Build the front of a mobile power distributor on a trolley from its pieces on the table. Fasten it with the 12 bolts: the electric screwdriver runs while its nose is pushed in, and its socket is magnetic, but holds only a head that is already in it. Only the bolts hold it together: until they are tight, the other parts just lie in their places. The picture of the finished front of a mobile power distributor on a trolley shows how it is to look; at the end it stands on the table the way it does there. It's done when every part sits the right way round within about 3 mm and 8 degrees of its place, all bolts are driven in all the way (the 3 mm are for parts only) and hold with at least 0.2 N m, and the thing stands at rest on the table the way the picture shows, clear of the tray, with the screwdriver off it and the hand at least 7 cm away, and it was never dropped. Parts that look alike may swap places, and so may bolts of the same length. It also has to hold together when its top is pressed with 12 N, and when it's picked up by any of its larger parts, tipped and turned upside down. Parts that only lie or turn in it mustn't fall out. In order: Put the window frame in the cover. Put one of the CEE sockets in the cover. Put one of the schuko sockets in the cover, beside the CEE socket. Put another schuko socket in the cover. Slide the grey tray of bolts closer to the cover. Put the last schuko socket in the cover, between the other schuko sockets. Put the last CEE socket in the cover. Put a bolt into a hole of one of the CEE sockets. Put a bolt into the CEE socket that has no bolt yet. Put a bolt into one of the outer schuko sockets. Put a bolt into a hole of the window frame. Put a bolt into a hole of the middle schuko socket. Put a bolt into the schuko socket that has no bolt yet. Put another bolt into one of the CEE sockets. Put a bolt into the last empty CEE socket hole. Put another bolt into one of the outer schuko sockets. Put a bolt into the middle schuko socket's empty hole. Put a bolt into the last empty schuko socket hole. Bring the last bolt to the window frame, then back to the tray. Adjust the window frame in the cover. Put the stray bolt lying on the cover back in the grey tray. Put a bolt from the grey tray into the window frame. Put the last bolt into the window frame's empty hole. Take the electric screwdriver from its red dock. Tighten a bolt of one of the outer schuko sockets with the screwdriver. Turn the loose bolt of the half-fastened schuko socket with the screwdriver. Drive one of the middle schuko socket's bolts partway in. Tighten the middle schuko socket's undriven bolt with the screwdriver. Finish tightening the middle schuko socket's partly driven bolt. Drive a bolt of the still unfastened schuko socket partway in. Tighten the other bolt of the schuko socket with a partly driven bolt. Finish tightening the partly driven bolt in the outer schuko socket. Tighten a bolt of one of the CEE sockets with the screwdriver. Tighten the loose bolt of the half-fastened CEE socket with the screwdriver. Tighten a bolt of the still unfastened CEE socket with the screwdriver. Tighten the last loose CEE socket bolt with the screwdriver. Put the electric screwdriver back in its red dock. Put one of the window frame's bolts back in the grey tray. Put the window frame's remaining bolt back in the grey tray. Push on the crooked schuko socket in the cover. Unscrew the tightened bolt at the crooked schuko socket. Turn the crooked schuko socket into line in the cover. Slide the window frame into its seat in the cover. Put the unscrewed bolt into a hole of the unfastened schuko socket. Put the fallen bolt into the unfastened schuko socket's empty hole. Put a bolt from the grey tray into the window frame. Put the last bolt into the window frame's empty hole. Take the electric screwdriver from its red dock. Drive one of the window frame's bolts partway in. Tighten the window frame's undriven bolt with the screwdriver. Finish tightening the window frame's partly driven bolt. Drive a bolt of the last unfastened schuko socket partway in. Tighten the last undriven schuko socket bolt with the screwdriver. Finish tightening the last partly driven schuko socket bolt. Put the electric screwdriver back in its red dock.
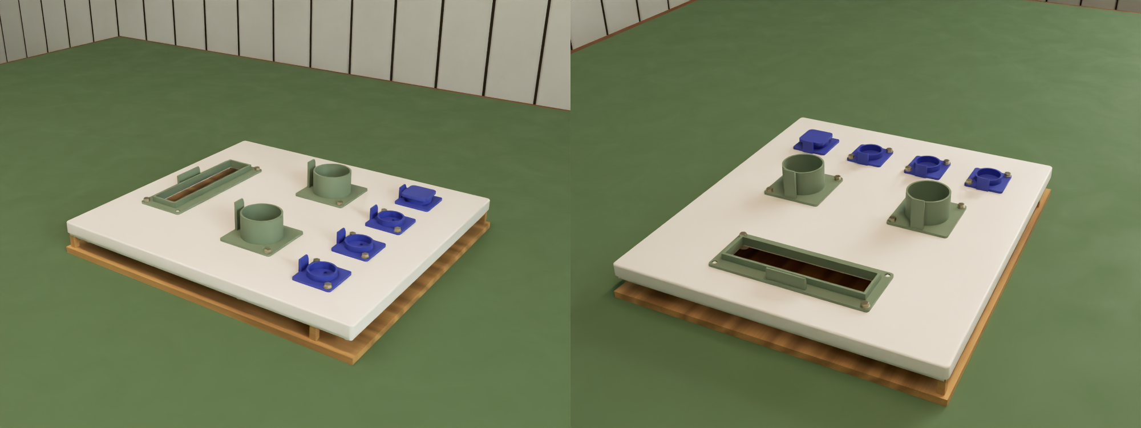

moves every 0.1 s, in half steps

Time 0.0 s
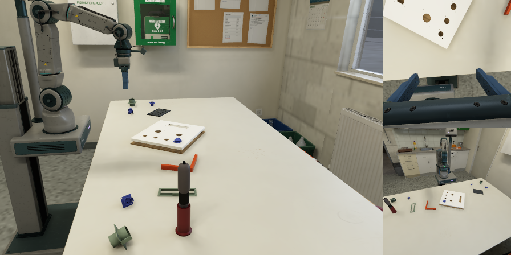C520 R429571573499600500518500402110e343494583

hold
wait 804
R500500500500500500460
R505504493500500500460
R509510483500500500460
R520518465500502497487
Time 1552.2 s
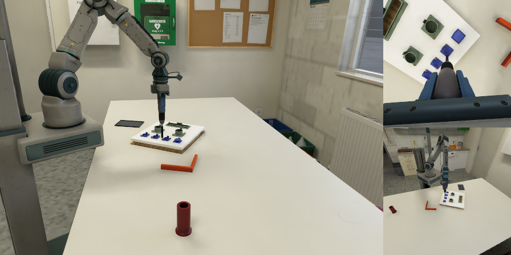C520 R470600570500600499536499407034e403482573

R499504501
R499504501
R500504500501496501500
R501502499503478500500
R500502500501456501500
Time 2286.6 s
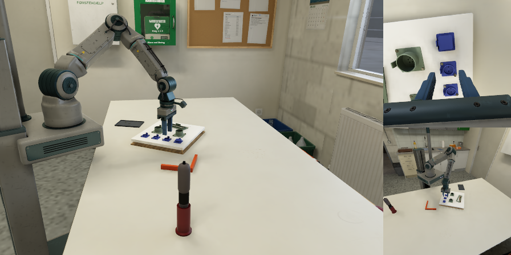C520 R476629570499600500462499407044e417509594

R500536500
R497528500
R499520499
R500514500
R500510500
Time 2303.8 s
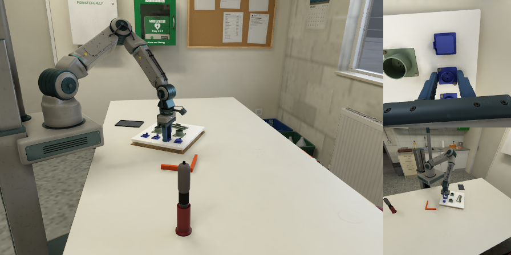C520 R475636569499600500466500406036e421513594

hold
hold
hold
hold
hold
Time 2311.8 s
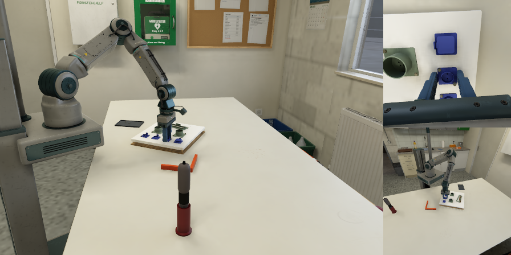C520 R476636569499600500468500405037e421513594

hold
R503510497500490500500
hold
hold
hold
hold
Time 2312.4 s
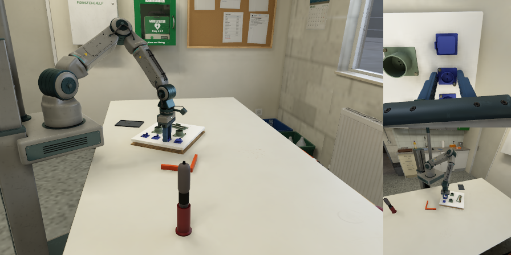C520 R476636569499600500470500404037e421513594

hold
hold
hold
hold
hold
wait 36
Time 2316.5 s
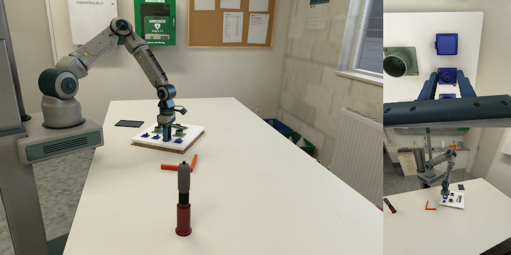C520 R476636569499600500471500404037e421513594

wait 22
R501510499500494500500
R501508499500492500500
R501508499500490500500
hold
hold
hold
hold
hold
hold
hold
hold
hold
hold
hold
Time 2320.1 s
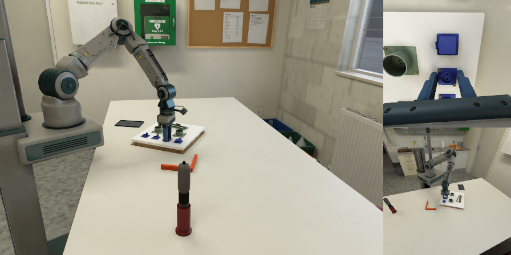C520 R476636569499600500473500404037e421513593

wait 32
R500508497500494500500
R500508497500492500500
R500508497500490500500
hold
hold
hold
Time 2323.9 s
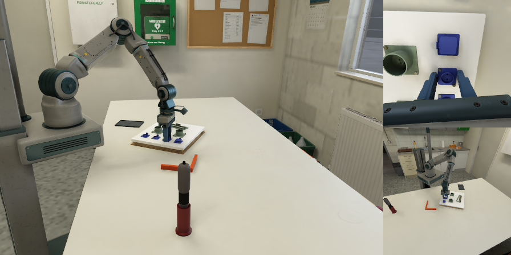C520 R476636569499600500475500403038e421512593

hold
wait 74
R499510499500498500500
R499508499500500500500
R499508499500502500500
R499506499500502500500
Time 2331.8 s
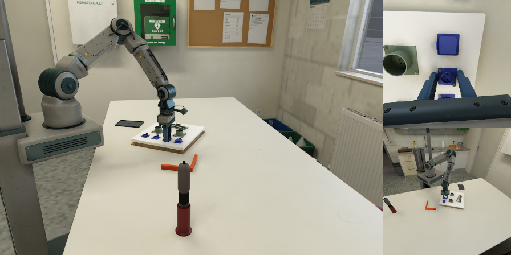C520 R476636569499600500474500403038e421512593

R500504497500502500500
R500504497500500500514
R500504497500498500510
hold
hold
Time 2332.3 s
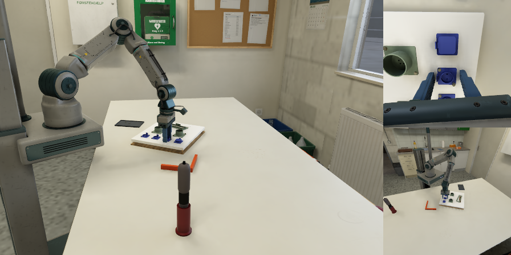C520 R476636569499600500473500404047e421512593

hold
hold
R501502499
R501498499
R501496499
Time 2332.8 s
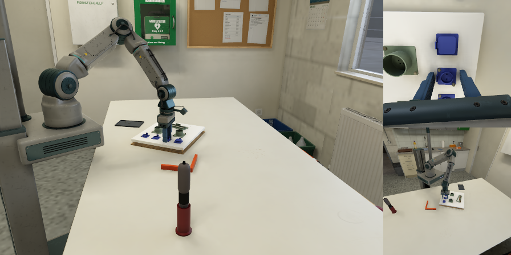C520 R476636569499600500473500404047e421512593

hold
hold
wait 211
R500498500
R500494500
R500488500
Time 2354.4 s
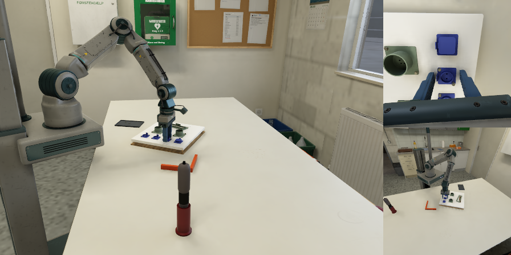C520 R476635569499600500473500404047e421512593

R497482500
R493482498503502500535e490486498
R486488494504502499500
R482494492506502497500
R476498489509502498500
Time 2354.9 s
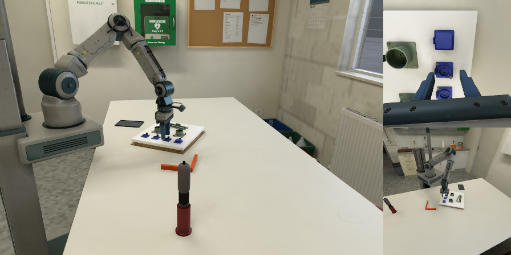C520 R474632568499600502473502404047e419507591

R478500491509504498500
R482504492
R487506495504502499500
R494506500
R499504499
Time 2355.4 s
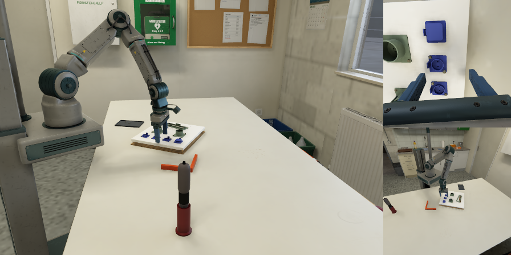C520 R469633566502600508470508405082e421504587

hold
R500502500
hold
hold
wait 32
R500502500
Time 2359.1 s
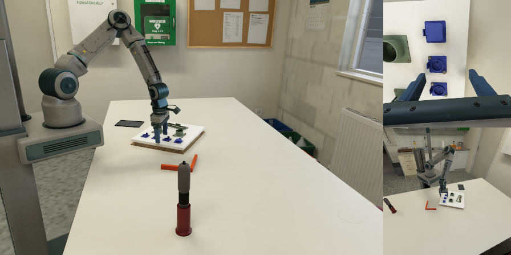C520 R469633566501600508470508405082e421504587

R500504500
R500506500
R500506500
R500508500
R500510500
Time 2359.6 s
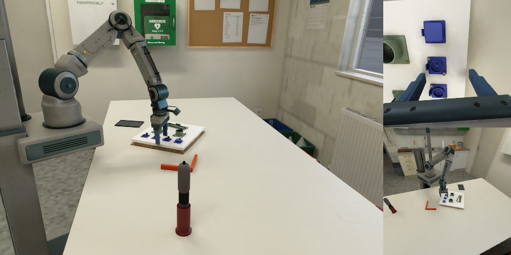C520 R469635566501600508470508405082e422505587

R500510500
R500506500
hold
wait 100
R501502499
R503504500
